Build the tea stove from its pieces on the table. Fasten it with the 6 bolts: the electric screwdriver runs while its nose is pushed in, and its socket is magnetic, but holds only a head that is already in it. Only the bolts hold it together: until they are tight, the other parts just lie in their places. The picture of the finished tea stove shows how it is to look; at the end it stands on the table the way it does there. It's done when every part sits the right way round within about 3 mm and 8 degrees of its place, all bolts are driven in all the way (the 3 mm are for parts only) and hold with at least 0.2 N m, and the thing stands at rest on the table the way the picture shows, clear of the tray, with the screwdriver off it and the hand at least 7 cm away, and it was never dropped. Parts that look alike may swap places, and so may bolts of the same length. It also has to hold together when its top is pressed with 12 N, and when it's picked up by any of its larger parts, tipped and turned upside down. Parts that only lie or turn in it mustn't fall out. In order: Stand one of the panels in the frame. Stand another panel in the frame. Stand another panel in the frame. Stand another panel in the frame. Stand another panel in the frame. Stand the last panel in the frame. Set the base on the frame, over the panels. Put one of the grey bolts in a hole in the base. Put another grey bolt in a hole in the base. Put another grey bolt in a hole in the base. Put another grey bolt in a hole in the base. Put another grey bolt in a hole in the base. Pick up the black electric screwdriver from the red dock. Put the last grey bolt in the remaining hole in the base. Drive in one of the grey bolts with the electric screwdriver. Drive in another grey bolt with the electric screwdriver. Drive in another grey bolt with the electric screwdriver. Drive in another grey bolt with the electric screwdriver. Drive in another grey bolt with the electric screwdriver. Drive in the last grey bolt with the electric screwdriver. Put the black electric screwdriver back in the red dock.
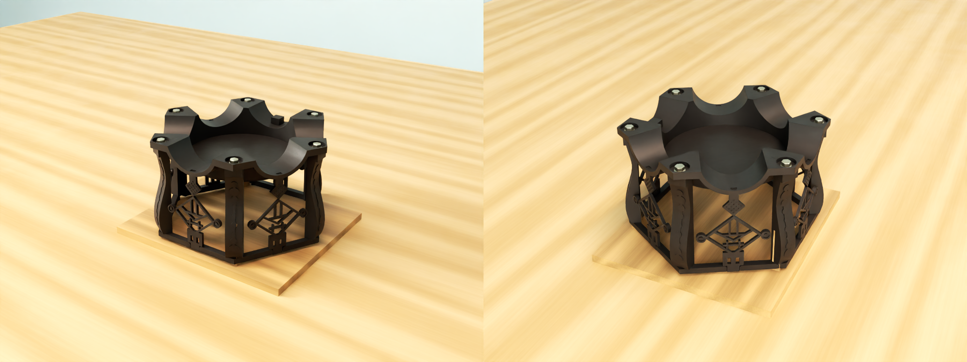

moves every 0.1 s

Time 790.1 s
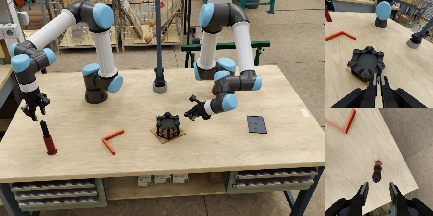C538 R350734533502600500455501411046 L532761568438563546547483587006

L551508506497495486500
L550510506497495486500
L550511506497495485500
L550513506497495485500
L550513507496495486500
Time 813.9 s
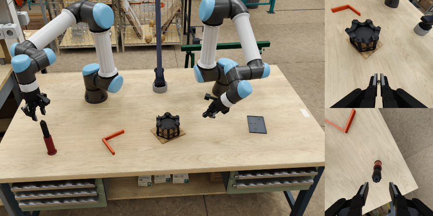C538 R350734533501600500455501411046 L554765572444578529527484595006

L449494494502504515500
L450496493502503514500
L449497493502503514500
L449499493502503515500
L448499492501502515500
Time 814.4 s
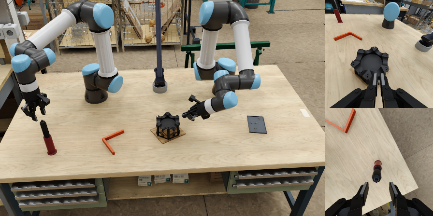C538 R350734533501600500455501411046 L524763568428559538539489591006

L448499491501502515500
L448498492501502515500
L451499492501502514500
L456501492501501513500
L467506494501500510500
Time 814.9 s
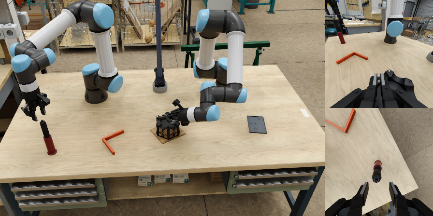C538 R350734533501600500455501411046 L499763564419541542545497589006

L478511496500500507500
L489512498
L497510499
L500505500
L500502500
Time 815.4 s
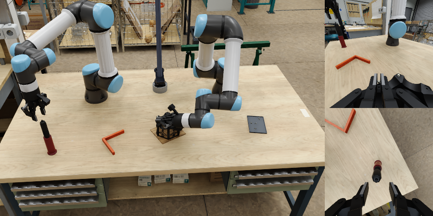C538 R350734533501600500455501411046 L491768563416534543545500589006

hold
hold
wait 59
L500502500
L500504500
L500505501
